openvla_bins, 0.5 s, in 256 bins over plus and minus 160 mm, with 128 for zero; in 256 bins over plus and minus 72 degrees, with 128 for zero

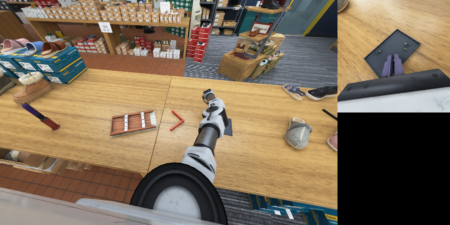R 384 69 821, 46 88 10, -79 46 -41, 6. Base. Head 9 50. Camera 691, 0 -64 -77

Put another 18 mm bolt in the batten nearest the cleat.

118 114 110 131 130 128 0 128 128 128 128 128
